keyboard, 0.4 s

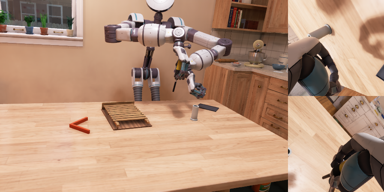R 224 260 1353, -24 97 -2, 33 7 -94, 21, tips 22 39 152, 33 79 154, 8 81 154. L 457 407 1501, 91 38 -19, 37 -50 78, 0, tips 24 -50 133, 28 -65 135, 9 -56 78. Base. Camera 539, 2 29 96, 100 -8 0

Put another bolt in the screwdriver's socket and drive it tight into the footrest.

R> d69 r20 w20 i1 e5 l3 x15 thumb -1 0 0 L> a3 r10 s17 k16 e2 l2
